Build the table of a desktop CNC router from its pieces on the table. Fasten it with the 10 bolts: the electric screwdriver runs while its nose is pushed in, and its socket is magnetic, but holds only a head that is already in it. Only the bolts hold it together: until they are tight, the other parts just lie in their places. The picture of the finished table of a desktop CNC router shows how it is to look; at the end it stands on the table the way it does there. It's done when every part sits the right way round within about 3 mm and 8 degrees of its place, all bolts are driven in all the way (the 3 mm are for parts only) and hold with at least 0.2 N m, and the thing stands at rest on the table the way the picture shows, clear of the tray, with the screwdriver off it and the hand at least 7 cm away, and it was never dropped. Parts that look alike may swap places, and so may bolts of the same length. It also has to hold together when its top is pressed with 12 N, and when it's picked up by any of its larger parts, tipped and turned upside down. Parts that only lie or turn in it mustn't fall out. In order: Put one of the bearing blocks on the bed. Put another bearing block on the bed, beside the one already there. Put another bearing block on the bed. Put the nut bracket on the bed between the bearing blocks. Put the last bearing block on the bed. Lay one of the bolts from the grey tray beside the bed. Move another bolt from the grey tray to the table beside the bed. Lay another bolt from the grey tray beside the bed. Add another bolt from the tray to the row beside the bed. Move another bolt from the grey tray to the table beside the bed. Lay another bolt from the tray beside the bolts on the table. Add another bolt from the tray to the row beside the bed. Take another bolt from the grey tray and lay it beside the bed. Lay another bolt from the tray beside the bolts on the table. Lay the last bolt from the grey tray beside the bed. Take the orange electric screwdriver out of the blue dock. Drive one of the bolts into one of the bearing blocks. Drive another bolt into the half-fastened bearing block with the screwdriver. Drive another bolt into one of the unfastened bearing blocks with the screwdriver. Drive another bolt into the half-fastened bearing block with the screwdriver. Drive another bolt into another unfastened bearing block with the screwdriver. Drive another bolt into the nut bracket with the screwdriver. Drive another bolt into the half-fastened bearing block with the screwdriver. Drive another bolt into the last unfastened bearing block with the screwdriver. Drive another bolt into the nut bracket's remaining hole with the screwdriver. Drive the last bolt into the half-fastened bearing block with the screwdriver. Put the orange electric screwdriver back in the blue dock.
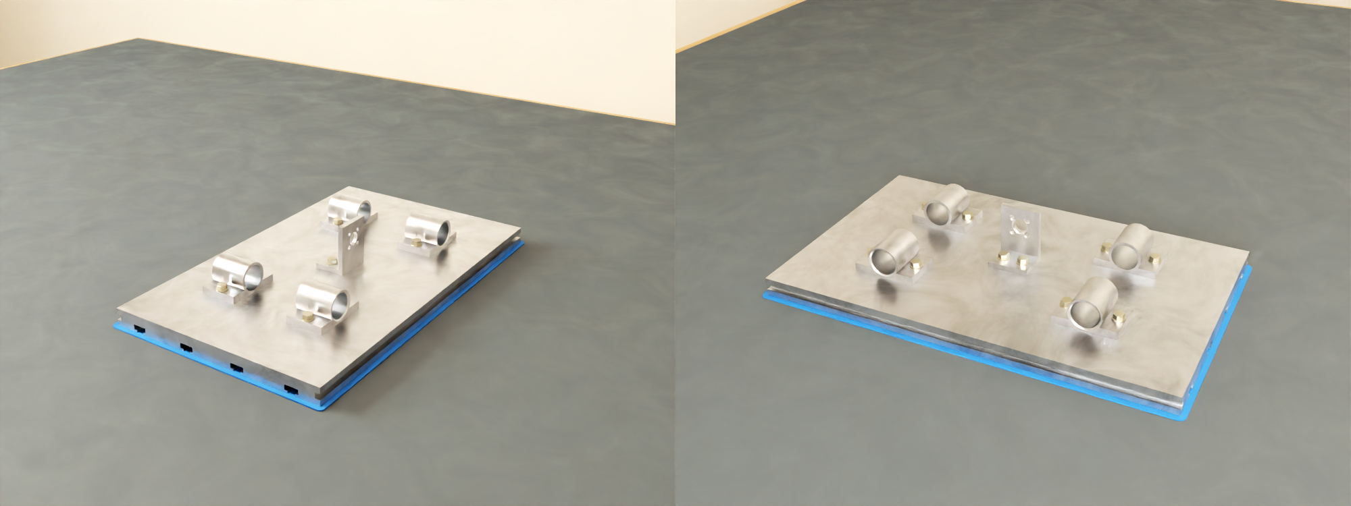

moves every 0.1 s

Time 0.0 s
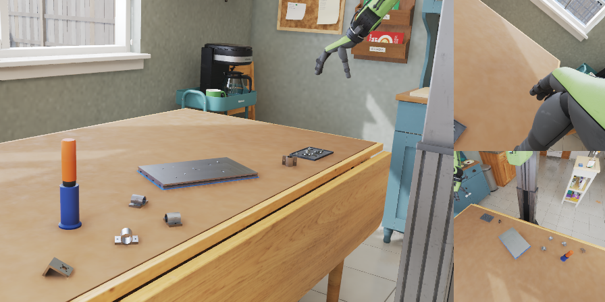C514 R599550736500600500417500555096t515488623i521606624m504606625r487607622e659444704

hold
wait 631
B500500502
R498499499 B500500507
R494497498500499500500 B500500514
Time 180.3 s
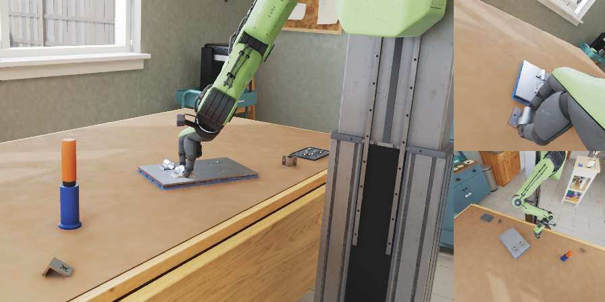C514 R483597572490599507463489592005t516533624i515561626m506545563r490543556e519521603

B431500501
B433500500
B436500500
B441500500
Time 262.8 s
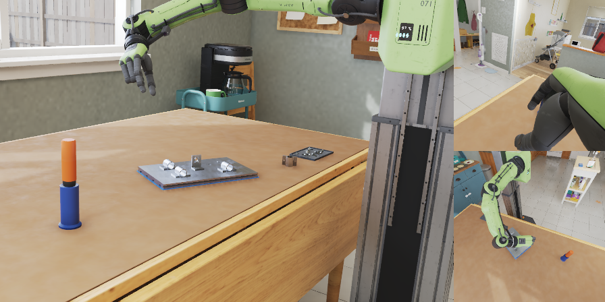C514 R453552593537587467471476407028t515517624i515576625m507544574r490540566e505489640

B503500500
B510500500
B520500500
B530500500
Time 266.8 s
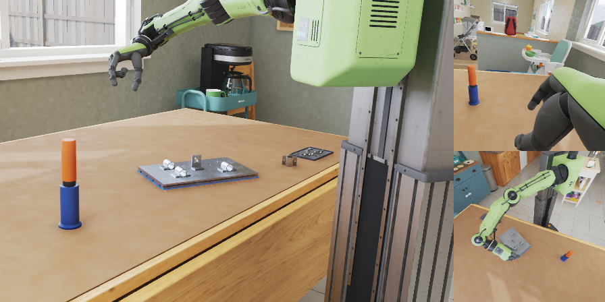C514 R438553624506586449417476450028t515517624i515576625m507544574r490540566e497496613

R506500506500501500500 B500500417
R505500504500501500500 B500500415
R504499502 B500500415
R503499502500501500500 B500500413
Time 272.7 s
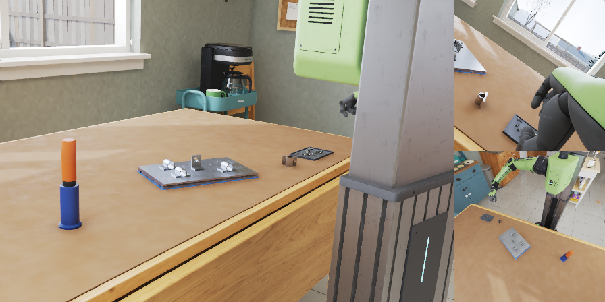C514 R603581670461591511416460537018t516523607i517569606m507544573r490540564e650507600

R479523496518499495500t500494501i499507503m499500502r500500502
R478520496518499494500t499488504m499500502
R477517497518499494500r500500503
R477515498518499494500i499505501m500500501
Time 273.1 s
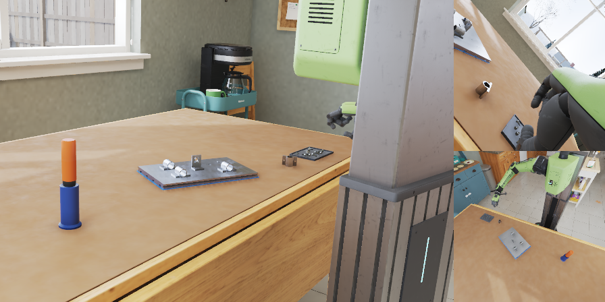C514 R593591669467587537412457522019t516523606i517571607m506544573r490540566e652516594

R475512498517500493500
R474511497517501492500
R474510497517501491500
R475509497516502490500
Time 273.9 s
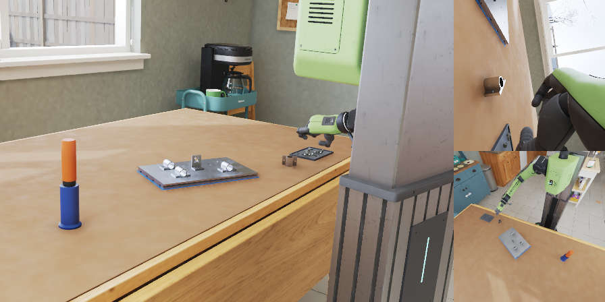C514 R573598667491565576404475510022t516522607i517573608m506544574r490540566e645541581

R476507494509504488500
R476506493507503488500
R477506492504502489500
R479506491502502490500
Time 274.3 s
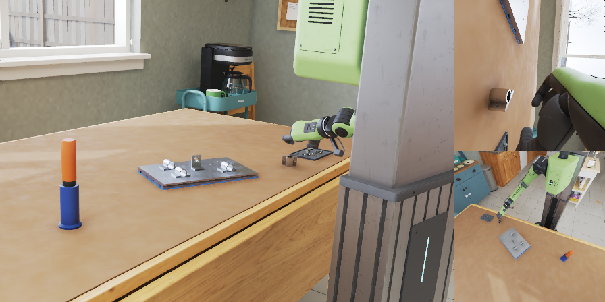C514 R564601665504557582401488513022t516522607i517573608m506544574r490540566e635554573

R481505491501501491500
R483503491500500493500
R490502494500500496500
R497501498
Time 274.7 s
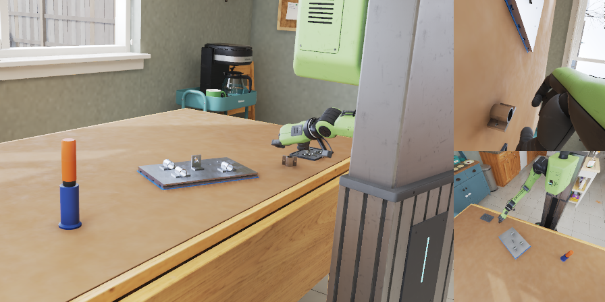C514 R557602661512554583401500514022t516522607i517573608m506544574r490540566e627561569

hold
hold
hold
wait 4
R500501500
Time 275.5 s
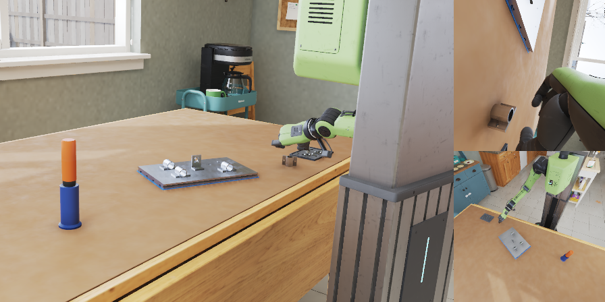C514 R557603661512554583401500514022t516522607i517573608m506544574r490540566e627561569

R499505500499501500500
R499510501
R499513503499501500500
R499514504
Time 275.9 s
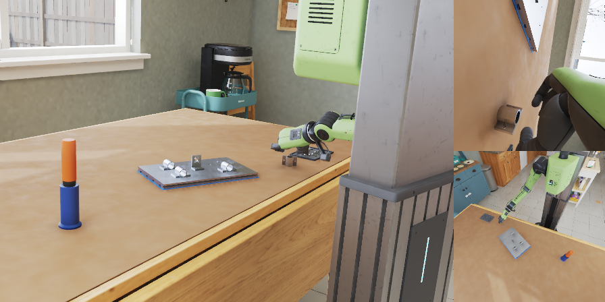C514 R557606662513555582401500515022t516522607i517573608m506544574r490540566e624563569

R499514504499501500500
R500512504
R501508504500500500500
R501507503
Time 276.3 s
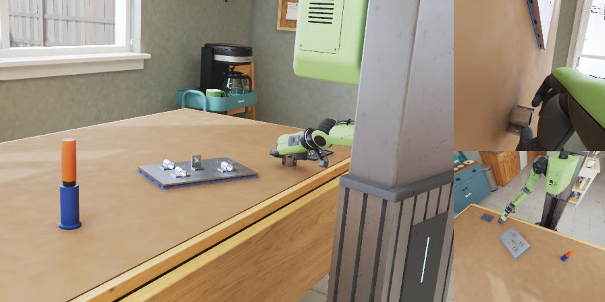C514 R557611663514555582401501517022t516522607i517573608m506544574r490540566e621564569

R501506503500500500500
R500504503
R500503502
R500502501500500500500
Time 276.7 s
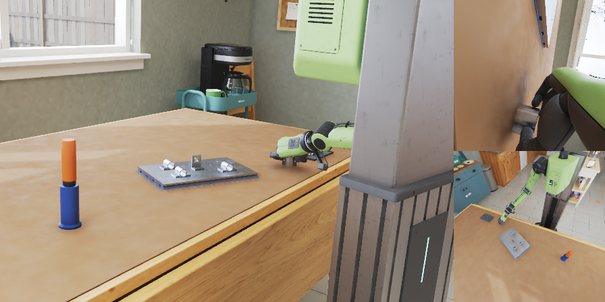C514 R557613665514555582401500517022t516522607i517573608m506544574r490540566e620565569

R500501501
hold
hold
Rt501505500i501495500
hold
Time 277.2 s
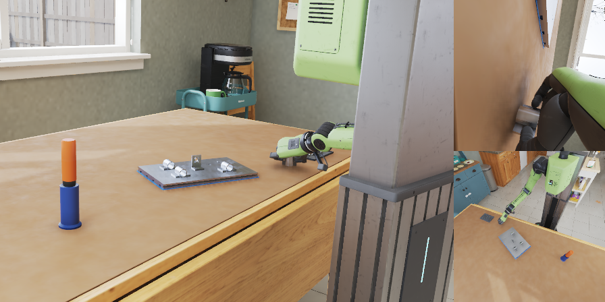C514 R557614665514555582401500517018t517524607i517570607m506544574r490540566e619565569

hold
Ri500495501
R500500500
Rt500501500i500495500
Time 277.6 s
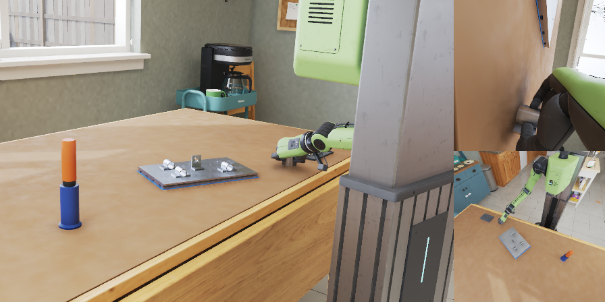C514 R557614665514555582401500517013t517527607i517565608m506544574r490540566e619565569

Rt500503500i501494500
hold
Rt500500499i500499499
Rt500502498i500497497m500500499r500500499
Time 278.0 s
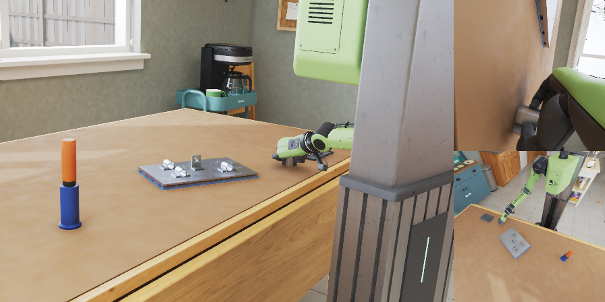C514 R557614665514555582401500517011t517527607i518563609m506544574r490540566e619565569

Rt501505497i501495496m500500497r500500497
Rt501506498i501494497
R501498500t500506498i501493497m500500497r500500497
R502493501500500501500m500500497r500500497
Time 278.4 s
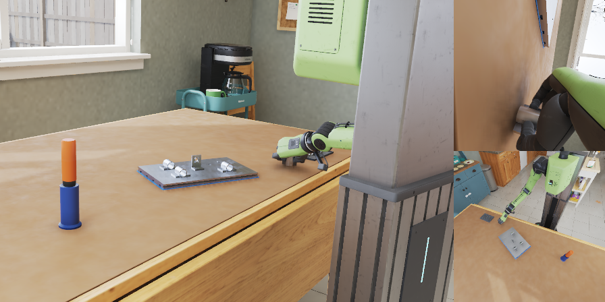C514 R557613665514555582401500517009t518529606i518563608m506544571r490540563e620565569

R504489503499501502500m500500497
R508487505499502505500i501493497m500500497r500500497
R512486507498503507500m500500497r500501497
R515486509497504509500m500500497
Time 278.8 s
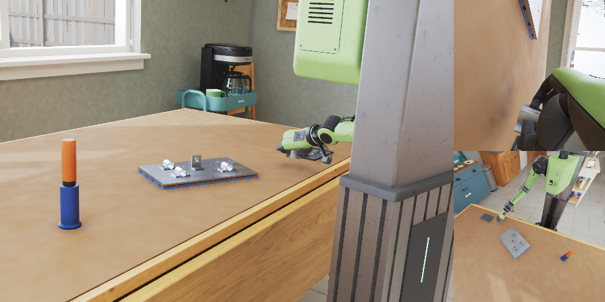C514 R560608667513557581402494520008t518530606i518563608m506544567r490541559e625561572

R516485511496505511500t500504498m500500497r500501497
R517482513496505513500m500500497r500501498
R517478514495505514500m500501498
R515476514494504515500r500501499
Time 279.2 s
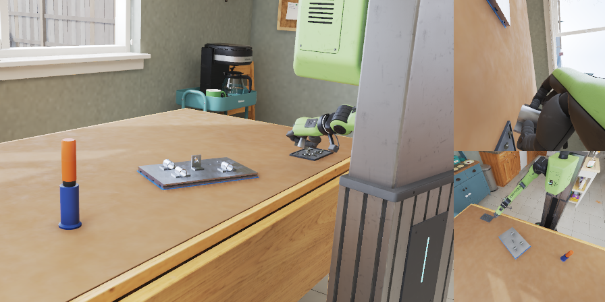C514 R568600673506566575407476529009t518530606i518563608m506544563r490542556e634553578

R512476512494504516500m500501499
R510476511493503516500
R507475510492503516500
R505474508491502515500
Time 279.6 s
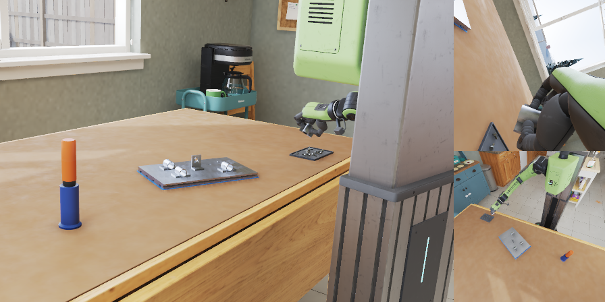C514 R571590677493575566416460537009t518530606i518563608m506545563r490543556e642541586

R503473506491501515500
R501474505490501514500
R499474504489502513500
R497475503488501513500
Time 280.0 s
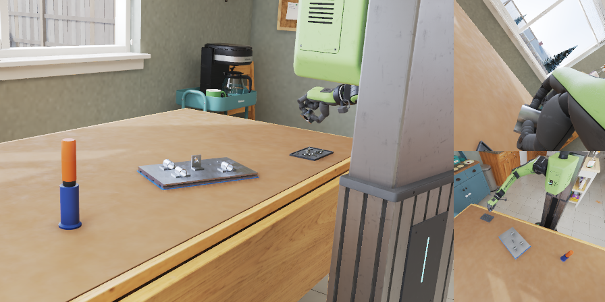C514 R571580678480581555424452544009t518530606i518563608m506545563r490543556e647526593

R496475502488501513500
R494477500488500511500
R493479499488500510500
R493482499488500509500
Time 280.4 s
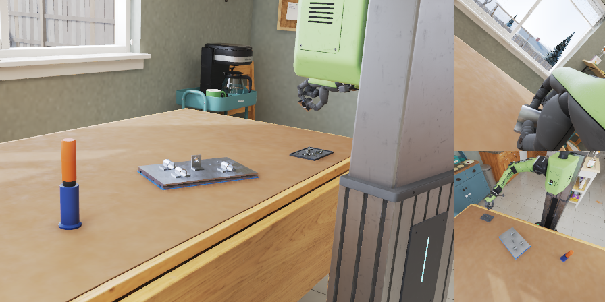C514 R568570678467586539433449554009t518530606i518563608m506545563r490543556e649513599

R493483499489500507500
R494486499491501506500
R494488498492501505500
R495491498493500504500
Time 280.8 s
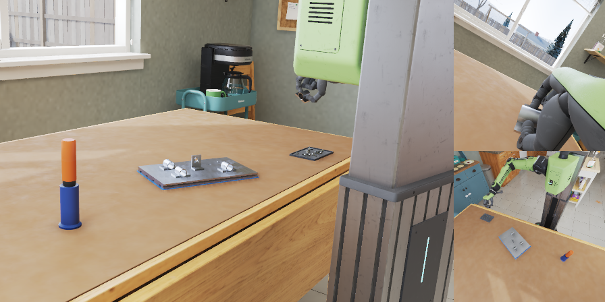C514 R565564677459587525438452562009t518530606i518563608m506545563r490543556e648504603

R496493499495500503500
R498496500
R499499500499500500500
hold
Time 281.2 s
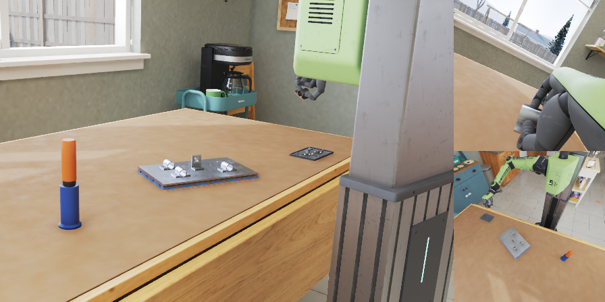C514 R564563676457588522439454564009t518530606i518563608m506545563r490543556e647501605

hold
hold
B500500501
R499499499 B500500504
R496498497500499500500 B500500510
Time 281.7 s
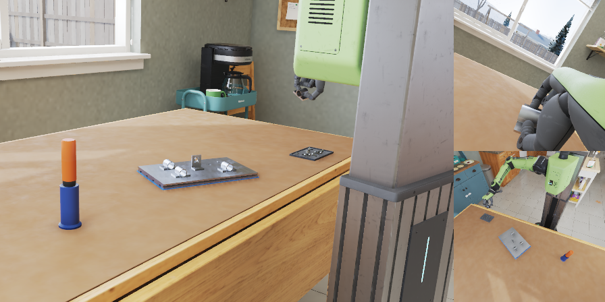C514 R563563676457588522438454564009t518530606i518563608m506545563r490543556e647501605

R493496495 B500500517
R490495493501498500500 B500500524
R489495492501497501500 B500500529
R490496493 B500500535
